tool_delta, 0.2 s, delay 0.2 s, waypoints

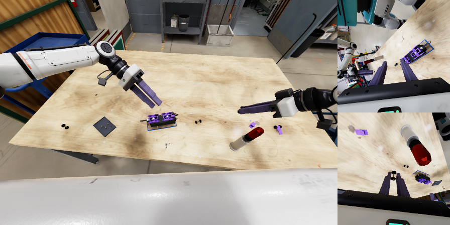R 334 406 286, -40 83 40, -83 -14 -55, 19. L -60 389 309, 65 67 -35, -59 74 32, 49. Base. Head -2 56. Camera 584, 0 83 56, 100 0 0

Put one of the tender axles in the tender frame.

R432571521483486493497 L500500500501499499500 B500500499 E501499
